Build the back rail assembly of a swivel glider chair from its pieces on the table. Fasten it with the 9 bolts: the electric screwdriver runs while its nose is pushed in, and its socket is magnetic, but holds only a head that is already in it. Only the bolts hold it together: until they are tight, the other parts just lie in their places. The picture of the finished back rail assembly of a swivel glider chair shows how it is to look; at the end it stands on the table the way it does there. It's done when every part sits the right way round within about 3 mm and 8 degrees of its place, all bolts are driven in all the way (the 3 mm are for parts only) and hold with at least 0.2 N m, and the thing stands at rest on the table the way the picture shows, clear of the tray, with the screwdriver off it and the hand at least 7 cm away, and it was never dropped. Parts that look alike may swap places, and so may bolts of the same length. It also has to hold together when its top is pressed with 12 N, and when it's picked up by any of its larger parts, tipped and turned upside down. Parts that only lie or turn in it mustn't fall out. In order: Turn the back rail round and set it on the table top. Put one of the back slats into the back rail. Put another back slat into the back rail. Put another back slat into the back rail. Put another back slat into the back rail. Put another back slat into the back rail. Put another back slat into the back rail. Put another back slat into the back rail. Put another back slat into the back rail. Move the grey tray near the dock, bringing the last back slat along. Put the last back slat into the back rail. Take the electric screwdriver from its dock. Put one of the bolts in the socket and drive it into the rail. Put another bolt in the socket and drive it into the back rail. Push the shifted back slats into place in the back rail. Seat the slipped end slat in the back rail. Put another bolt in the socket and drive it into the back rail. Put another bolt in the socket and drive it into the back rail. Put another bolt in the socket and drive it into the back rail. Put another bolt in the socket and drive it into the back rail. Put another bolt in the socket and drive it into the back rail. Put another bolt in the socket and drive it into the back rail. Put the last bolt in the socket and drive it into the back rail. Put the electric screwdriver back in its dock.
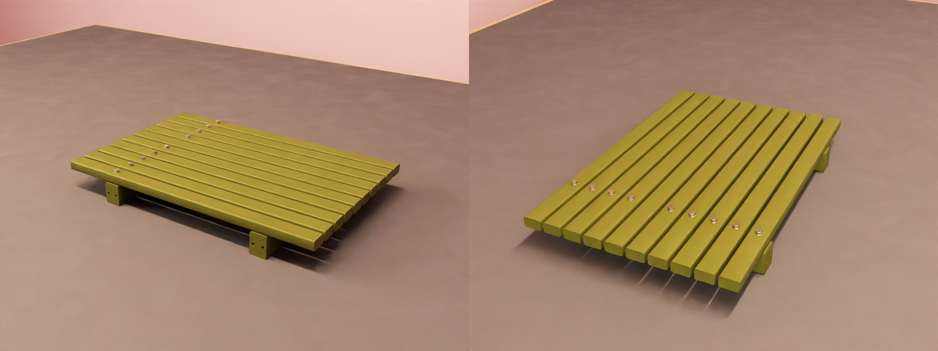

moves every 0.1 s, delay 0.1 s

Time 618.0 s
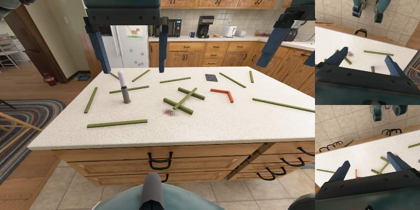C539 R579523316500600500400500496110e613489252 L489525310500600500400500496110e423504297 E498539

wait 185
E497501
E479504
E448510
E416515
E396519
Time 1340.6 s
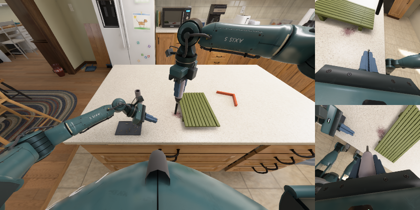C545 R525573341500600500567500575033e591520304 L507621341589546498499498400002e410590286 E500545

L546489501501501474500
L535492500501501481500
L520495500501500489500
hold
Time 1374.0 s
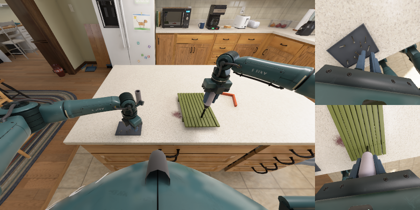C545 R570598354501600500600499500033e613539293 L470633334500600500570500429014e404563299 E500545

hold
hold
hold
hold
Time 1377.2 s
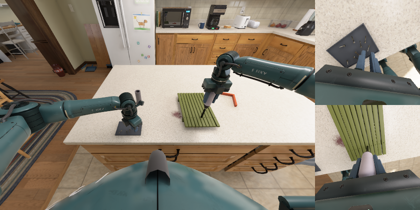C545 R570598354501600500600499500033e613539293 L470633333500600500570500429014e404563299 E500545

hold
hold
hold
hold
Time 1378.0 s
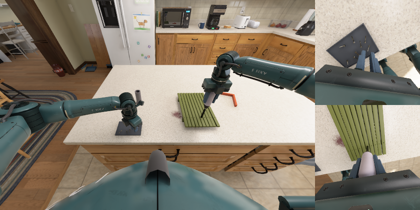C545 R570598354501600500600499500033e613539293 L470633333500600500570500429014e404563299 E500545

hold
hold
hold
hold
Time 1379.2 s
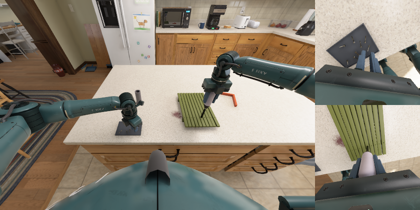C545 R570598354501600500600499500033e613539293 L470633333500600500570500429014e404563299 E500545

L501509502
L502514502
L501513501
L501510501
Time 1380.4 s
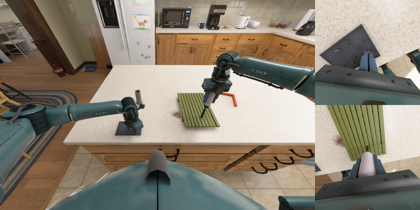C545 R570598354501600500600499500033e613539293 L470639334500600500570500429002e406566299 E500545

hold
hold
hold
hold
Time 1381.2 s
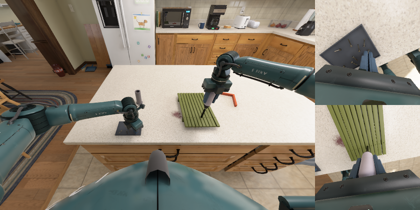C545 R570598354501600500600499500033e613539293 L470639334500600500570500429002e406566299 E500545

R500499500 L500496501
R500487499 L501486501499501499500
R497477498501502501500 L507479501495506494500
R490470496501505501500 L517481500489514487500
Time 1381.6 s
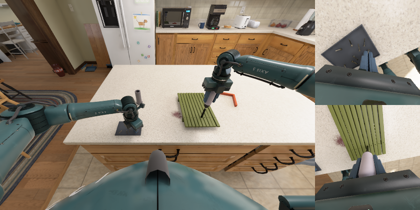C545 R570596354501600500600499500033e613538292 L470637333500600499570499428002e405565299 E500545

R480473494500510500500 L525487500485521481500
R470481493500515500500 L529492499484523477500
R464486491500519500500 L530493499486523474500
R462487489500520500500e485490511 L530493499488521471500
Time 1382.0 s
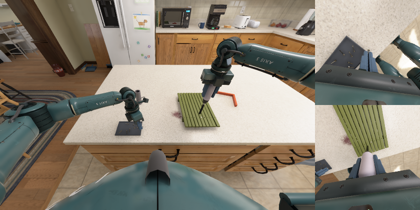C545 R562586351500600501599500486033e611534294 L480631333522595477545469416002e409566301 E500545

R462488489500520500500 L531492501492517468500
R462489489500520500500 L533492502495514465500
R462489490500519501500 L534491504500510464500
R462489489500519501500 L536490505503506463500
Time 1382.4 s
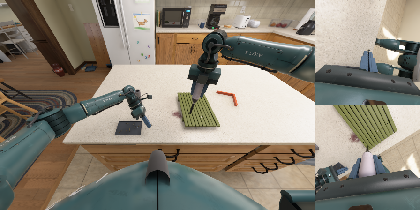C545 R544580346500600502589501454033e602529300 L495626334557569454496447415002e419576300 E500545

R463489490500519500500 L537488507507500464500
R466490491500518500500 L537489508511494465500
R472492492500515500500 L537490509515489468500
R479493494500511500500 L538491510519483472500
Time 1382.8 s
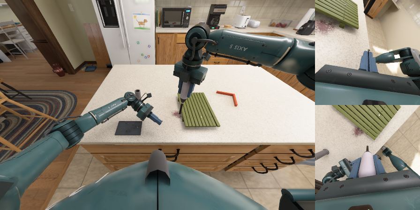C545 R530576343500600501576501435033e595527304 L509621337582540460475463411002e423585297 E500545

R487495496500507501500 L534491511519481478500
L527493511517482484500
R499499500500501500500 L519495508512487490500
R500500500 L508498503506493496500
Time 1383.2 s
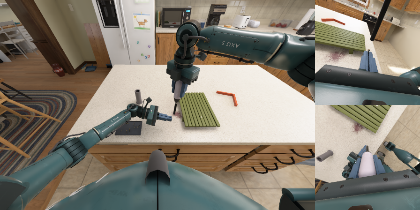C545 R524574341500600502567501426033e591525306 L524617342599514493493497400002e426599285 E500545

hold
hold
hold
hold
hold
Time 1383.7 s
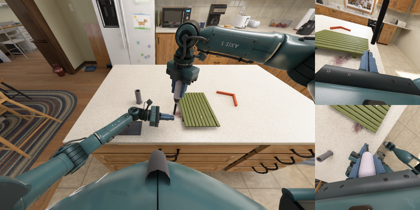C545 R524574341500600501567501426033e590525306 L525617342599513497497500400002e426599284 E500545

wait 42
R501500500
R502502503
R503505505
R502508503
R501509501
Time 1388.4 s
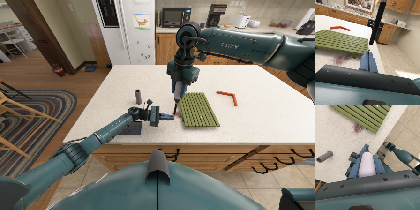C545 R525576342500600501567501426033e591527306 L525617342599513497497500400002e426599284 E500545

R500506500
R500504500500499500500
R500502501500496500500
R500501501500491500500
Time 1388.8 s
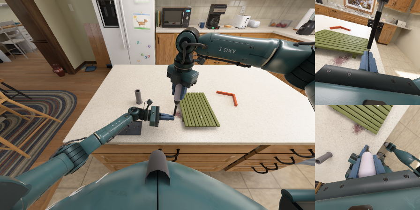C545 R525579342500600501568501426033e591528306 L525617342599513497497500400002e426599284 E500545

R500500500500486500500
R499500500500482500500
R499500500500478500500
R500500499500474500500e500499500
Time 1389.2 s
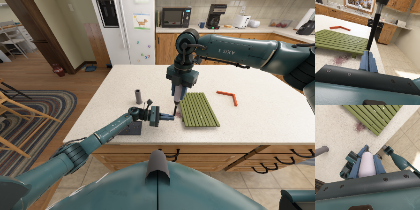C545 R524580343500600501580501441033e591529306 L525617342599513497497500400002e426599284 E500545

R501500499500470500500
R501500499500468500500
R501500500500467500500
R500500500500467500500
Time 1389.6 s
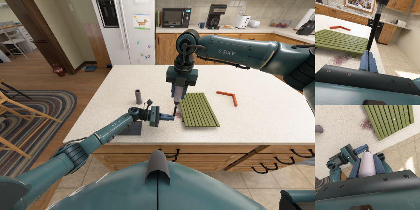C545 R524580342499600501598501480033e591529306 L525618342599513497497500400002e426599284 E500545

R500500500500468500500
R500500500500467500500
R500500500499467500500
R500500500500468499500
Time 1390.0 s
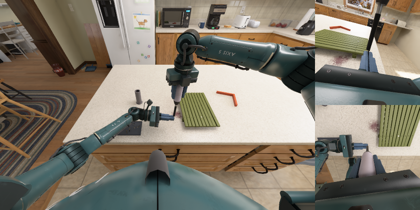C545 R524580342499600501594501534033e591531306 L525618342599513497497500400002e426599284 E500545

R500501500500468500500
R500501500500473500500
R500501500500492500500
R500501499500510500500
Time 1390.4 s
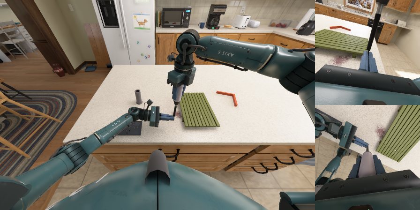C545 R524580342499600500574501567033e591532306 L525618342599513497497500400002e426599284 E500545

R500501499500512500500 L500498500
hold
L501498500500500499500
hold
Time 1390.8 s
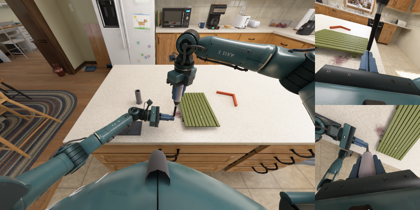C545 R524580342499600501581501559033e591531306 L525618342599513497497500400002e426599284 E500545

L500498500
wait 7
R500500499500498500500
R500498499500494500500
R501498499500493500500
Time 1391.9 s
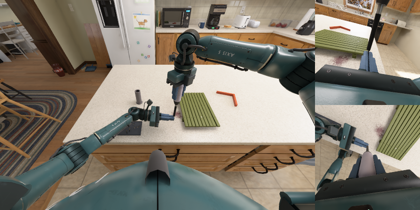C545 R524580342499600501579500561033e591531306 L525617342599513497497500400002e426599284 E500545

R501499500 L500500500
R500500500500501500500
R499500501500506500500
R499500500500513500500
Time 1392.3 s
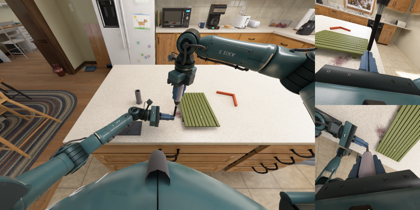C545 R525580342499600501577500564033e591531306 L525617342599512497497500400002e426599284 E500545

R499499500500521500500e500495499
R500499499500527500500
R500499499500531500500
R500499500500532500500
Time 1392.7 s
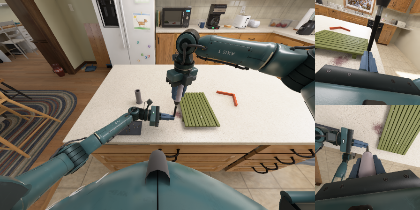C545 R524580342499600501594500535033e591530306 L525617342599512497497500400001e426599284 E500545

R500499500500533500500
R499499501500533500500
R500499500500533500500
R500499500500532500500
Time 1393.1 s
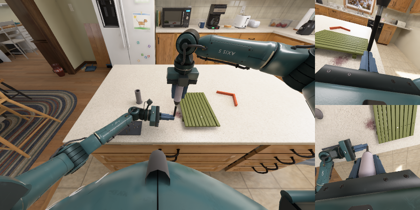C545 R524580342499600501600501492033e591529306 L525617342599512497497500400001e426599284 E500545

R500499500501532500500
R500499500500533500500
R500499500500533500500
R500500500501520500500
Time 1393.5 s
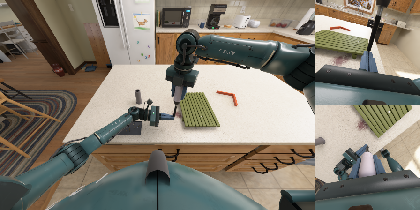C545 R525580342499600501585501447033e591529306 L525617342599512497497500400002e426599284 E500545

R500500500501498500500
R500499500500488500500
R500499500500491499500
hold
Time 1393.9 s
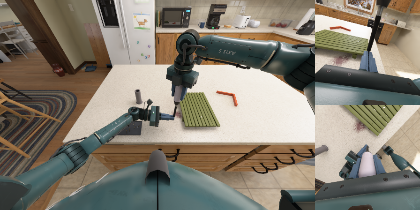C545 R525580342499600501580501440033e591529306 L525617342599513497497500400001e426599284 E500545

hold
hold
hold
hold
hold
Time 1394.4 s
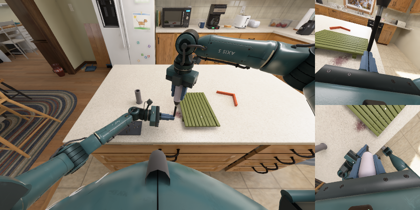C545 R524580342500600501582501442033e591529306 L525617342599512497497500400001e426599284 E500545

hold
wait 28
R500500500 L500500500500500500515
R501502500 L500500500500500500506
R500502500
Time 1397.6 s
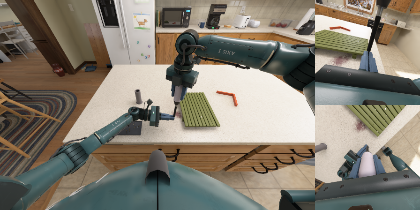C545 R525580342500600501582500442033e591529306 L525617342599512497497500400011e426599284 E500545

hold
L500500500500500500504
hold
hold
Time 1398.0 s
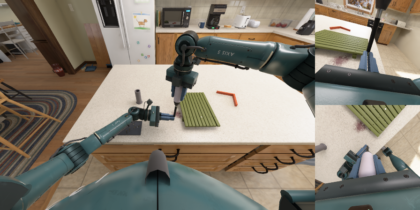C545 R525581342500600501582500442033e591529306 L525617342599512497497500400011e426599284 E500545

hold
R500493500
R500483500
R508479502500498501500 L494499499500500501500
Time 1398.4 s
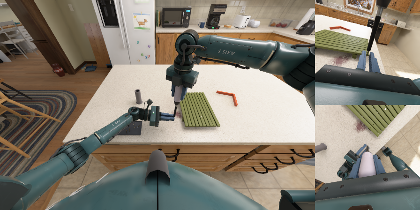C545 R525578342500600501582500442033e591528306 L525617342599512497497500400011e426599284 E500545

R523484504500492501500 L483499499
R537495507500487500500e524498487 L470503500501501508500
R543505509500485500500 L459510501502502520500
R547511510500484500500 L450514502503503530504
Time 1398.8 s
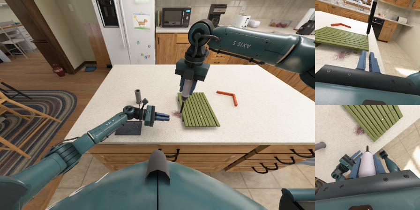C545 R538575345499600501590501456033e600527301 L514619342596527496495501400011e416595284 E500545

R548513510500483500500 L446516503503503534500
R549513510500482499500 L445516504503503536500
R548512511500483499500 L444516503504503536500
R547511511500483500500 L442515503504503537500
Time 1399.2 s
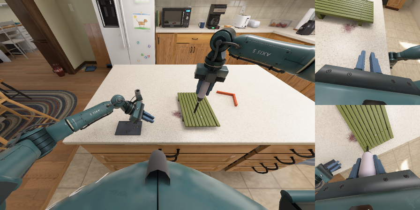C545 R556580349500600501597500477033e608531296 L493625343575566495491502400015e405582289 E500545

R546510511500483500500 L441513504503502537500
R537511508501487500500 L441512506503502536500e494470511
R523513505501492500500 L441512505503503535500
R510511502500496499500 L449509504503503531500
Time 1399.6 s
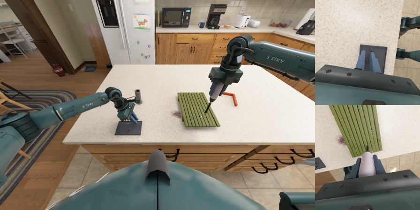C545 R574587353499600501600501499033e615535289 L465631345525597498486501401015e399566294 E500545

R503505501 L461505503502502524500
L477503502501501515500
L491501500500501507500
hold
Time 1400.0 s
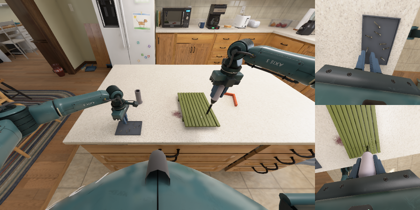C545 R575588353500600501600500500033e616536289 L453633346500600500485500401015e399563296 E500545

hold
hold
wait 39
R500500500
R499504500500500501500
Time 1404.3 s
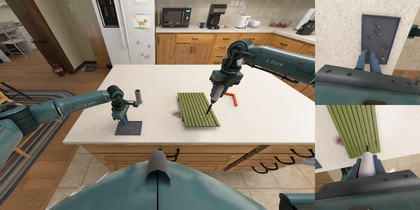C545 R575588353500600501600500500033e616536289 L453633346500600499484499401015e400563296 E500545

R498508501
R498508501
R499505500
R500503500
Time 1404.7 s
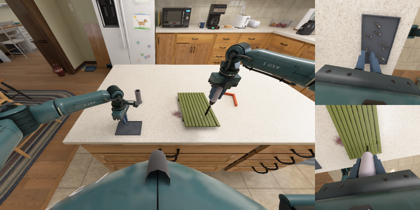C545 R575591354499600501600501500033e615537290 L453633346500600499484499401015e400563296 E500545

R501502500
R500502500
R500503500
R500505500
